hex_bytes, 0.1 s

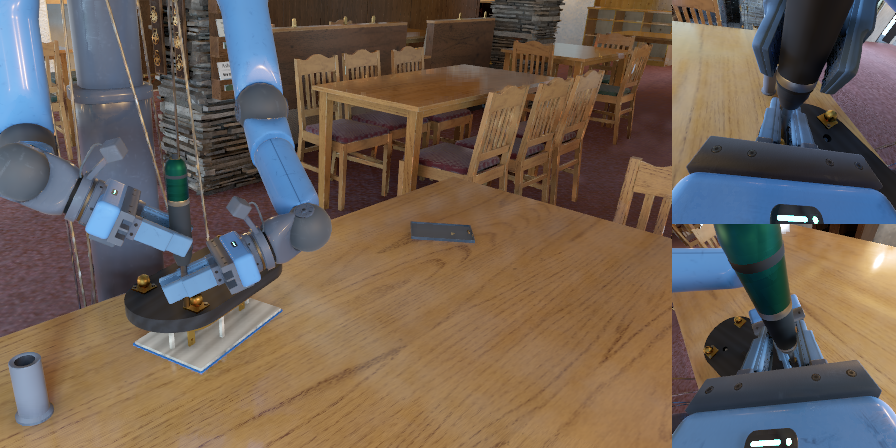R -209 357 794, 86 47 19, 20 3 -98, 35. L -226 435 787, -87 30 -39, -41 -1 91, 14. Base. Camera 573, 1 38 92, 100 -3 0

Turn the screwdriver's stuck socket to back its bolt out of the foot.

800800800800800800A88800800800800800800F47800800800
